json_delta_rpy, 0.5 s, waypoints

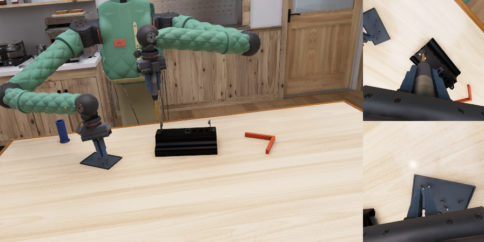R 798 -122 52, 15 13 -98, -16 -97 -16, 7. L 691 113 271, -1 0 -100, -42 91 0, 31. Base. Camera 1909 113 635, -92 8 -39, 12 99 -8

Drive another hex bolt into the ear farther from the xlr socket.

{"right": {"position": {"x": 9.7, "y": 9.9, "z": -9.6}, "rotation": {"roll": -10.2, "pitch": -6.2, "yaw": 15.5}, "grip": 0.08}, "left": {"position": {"x": -0.6, "y": 1.0, "z": -25.3}, "grip": 0.19}, "base": {"forward": 0.0, "left": -0.6, "turn_left": 0.0}}
